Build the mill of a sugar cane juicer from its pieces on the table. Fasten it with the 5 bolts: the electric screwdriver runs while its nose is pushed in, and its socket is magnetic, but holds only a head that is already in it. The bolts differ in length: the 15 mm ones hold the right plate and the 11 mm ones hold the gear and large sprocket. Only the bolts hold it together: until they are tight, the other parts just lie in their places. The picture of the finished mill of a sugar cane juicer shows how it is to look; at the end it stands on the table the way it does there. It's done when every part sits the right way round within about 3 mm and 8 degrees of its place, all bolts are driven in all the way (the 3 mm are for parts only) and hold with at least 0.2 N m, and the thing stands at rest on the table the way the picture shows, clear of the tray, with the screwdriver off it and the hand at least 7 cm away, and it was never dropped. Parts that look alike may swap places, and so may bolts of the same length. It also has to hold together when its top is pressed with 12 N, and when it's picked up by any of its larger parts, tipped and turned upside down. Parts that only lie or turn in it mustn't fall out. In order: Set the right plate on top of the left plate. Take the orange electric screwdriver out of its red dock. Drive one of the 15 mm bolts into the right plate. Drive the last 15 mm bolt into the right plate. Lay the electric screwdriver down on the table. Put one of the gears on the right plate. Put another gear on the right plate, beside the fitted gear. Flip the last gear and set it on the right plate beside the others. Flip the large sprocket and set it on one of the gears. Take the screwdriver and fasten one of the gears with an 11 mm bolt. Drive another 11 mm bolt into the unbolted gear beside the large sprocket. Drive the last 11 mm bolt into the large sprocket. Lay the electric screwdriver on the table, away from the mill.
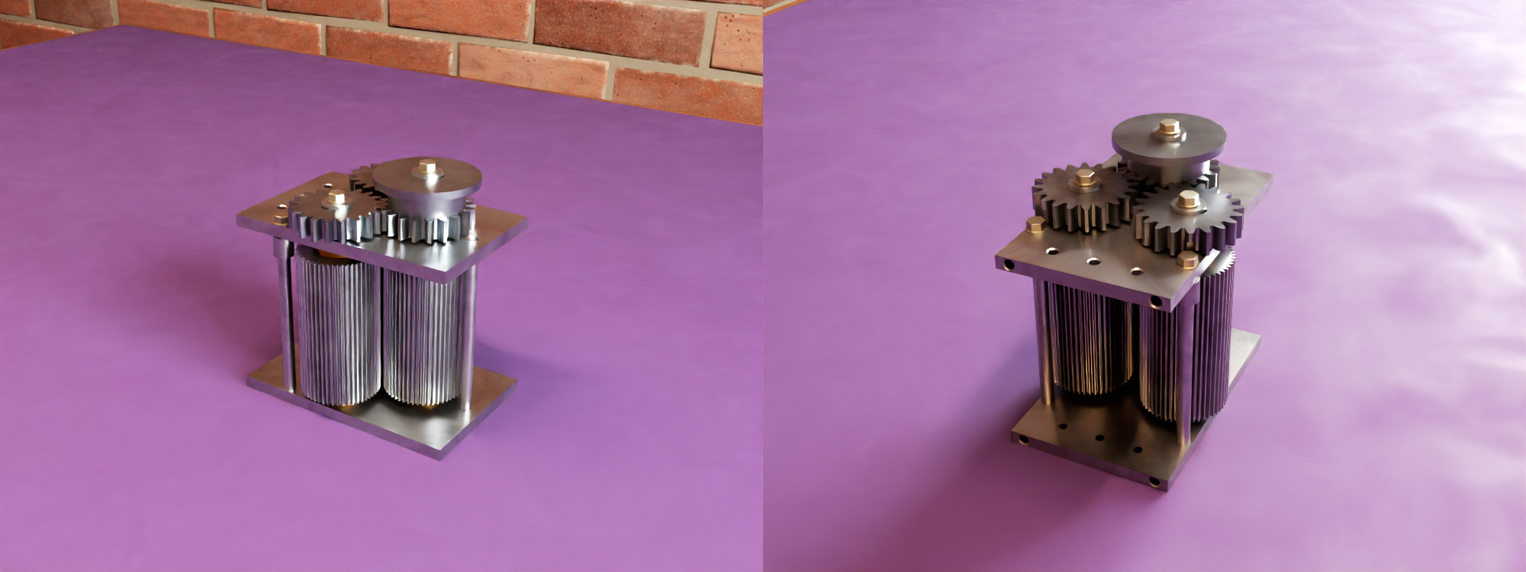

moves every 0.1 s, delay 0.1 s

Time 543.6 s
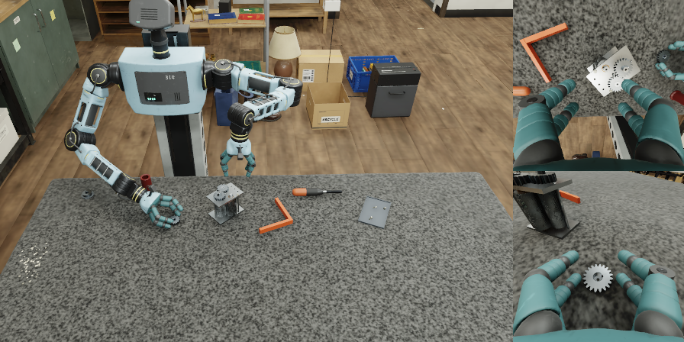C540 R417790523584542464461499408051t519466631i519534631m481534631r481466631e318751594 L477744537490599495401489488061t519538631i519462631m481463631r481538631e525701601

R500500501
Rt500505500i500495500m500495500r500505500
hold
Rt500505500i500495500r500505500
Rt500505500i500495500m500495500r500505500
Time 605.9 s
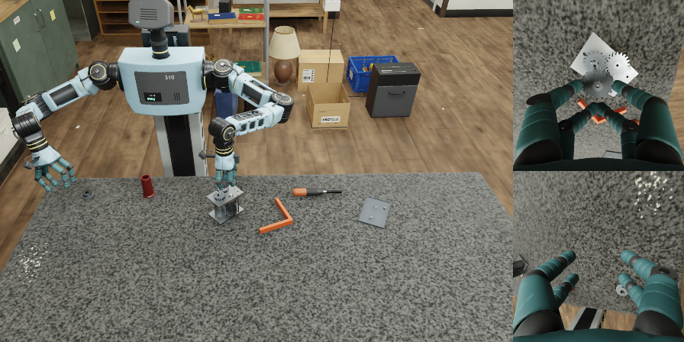C540 R329742521529593476406532510059t519462631i519538631m481538631r481462631e284716598 L472753530504600500512499599036t518525630i519473631m481494630r481504630e517710589

L509519503i499539481
L502515502i499539481
L500511501499499500500i499539481
L500507501i499539481
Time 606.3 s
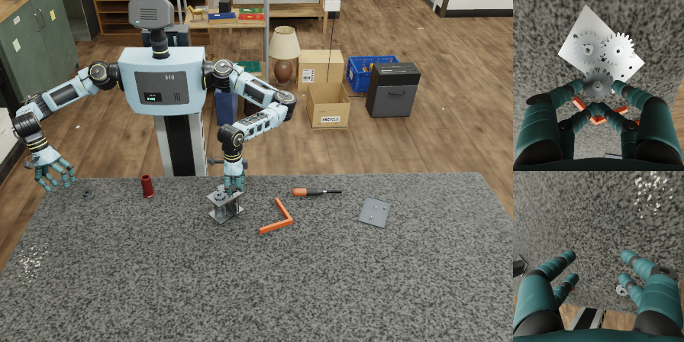C540 R329742521529593476406532510059t519462631i519538631m481538631r481462631e284716598 L477760530505600500512499599036t518525630i519473631m481494630r481504630e519711592

Li499539481
L501501501500500500500i499539481
Li499539481
L500499501i499539481
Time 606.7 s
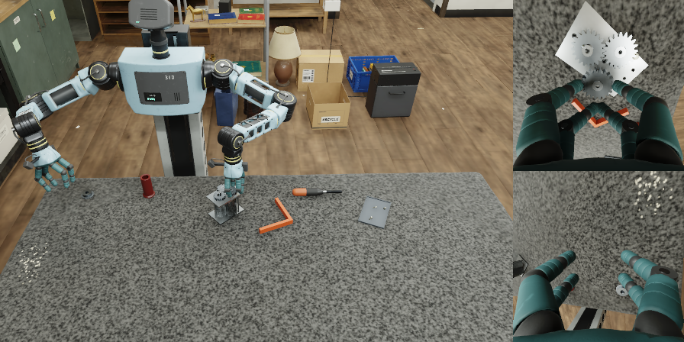C540 R329742521529593476406532510059t519462631i519538631m481538631r481462631e284716598 L477762530505600500511500599036t518525630i519473631m481494630r481504630e519712593

Li499539481
Li499539481
Li499539481
Li499539481
Li499539481
Li499539481
Li499539481
Li499539481
Li499539481
Li499539481
Li499539481
Li499539481
Li499539481
Li499539481
Li499539481
Li499539481
Li499539481
Li499539481
Li499540481
Li499540481
Li499539481
Li499539481
Li499539481
Li499539481
Li499539481
Li499539481
Li499539481
Li499539481
Li499539481
Li499539481
Li499539481
Li499539481
Li499540481
Li499540481
Li499539481
Li499539481
Li499539481
Li499540481
Li499540481
Li499539481
Li499539481
Li499540481
Li499540481
Li499540481
Li499539481
Li499539481
Li499540481
Li499540481
Li499540481
L500500501i499540481
L500501500i499540481
L500503500i499540481
